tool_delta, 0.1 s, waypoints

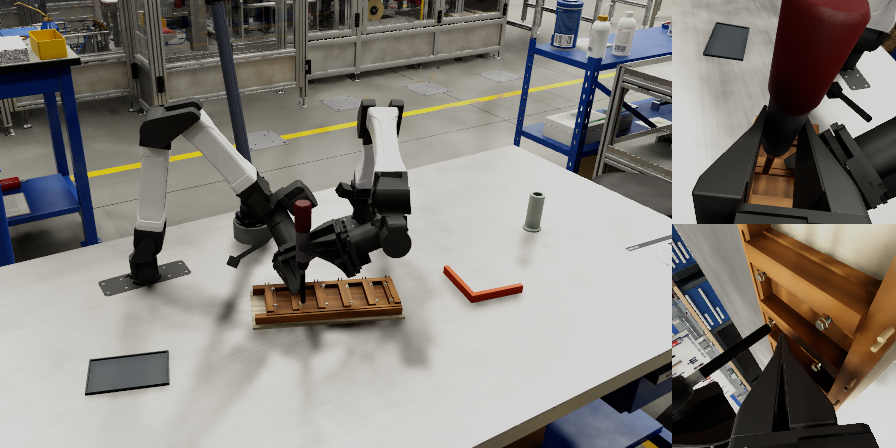R -72 829 1233, 47 57 -67, -20 81 55, 0. L -47 694 1201, -92 36 -13, -14 1 99, 29. Camera 873, 1 48 88, 100 -2 0

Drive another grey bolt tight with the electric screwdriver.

R500500500 L500500501501499500490
